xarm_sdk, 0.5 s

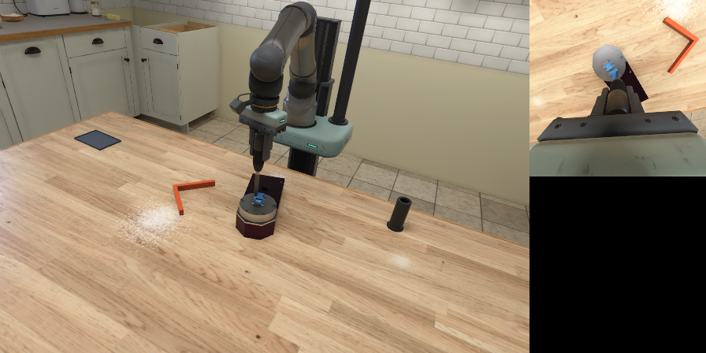R 655 135 214, 0 0 -100, -17 -99 0, 30. Base. Camera 1331 471 617, -77 -36 -53, -47 88 8
arm.set_servo_cartesian([655.0, 135.4, 213.5, 179.8, 0.1, -9.9])
arm.set_gripper_position(235)
base.move(0.0, 0.0, 0.0)

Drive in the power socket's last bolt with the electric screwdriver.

arm.set_servo_cartesian([653.8, 133.7, 212.5, 180.3, -0.4, -9.9])
arm.set_gripper_position(10)
